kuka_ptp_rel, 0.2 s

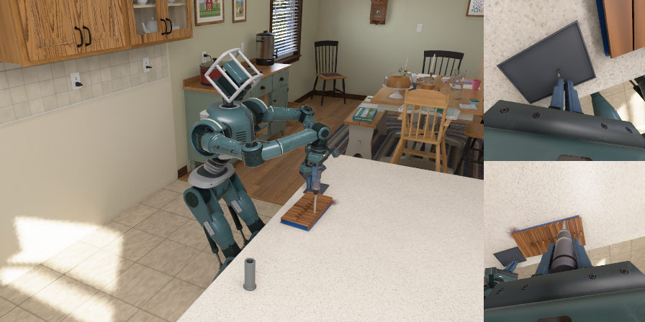R joints 94 24 -81 77 -89 101 57, 529 -109 238, 0 1 -100, -6 -100 0, 32. L joints 81 53 -106 114 75 -72 -153, 386 218 20, 0 0 -100, -61 -79 0, 5. Torso joints 349. Base. Camera 1035 -1652 985, -45 80 -39, 87 49 0

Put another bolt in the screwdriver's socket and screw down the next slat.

R: PTP_REL {A1 -0.01, A2 -0.06, A3 -0.01, A4 -0.11, A5 -0.01, A6 0.00, A7 -0.06}
R: GRIP(0.1)
L: GRIP(0.0)
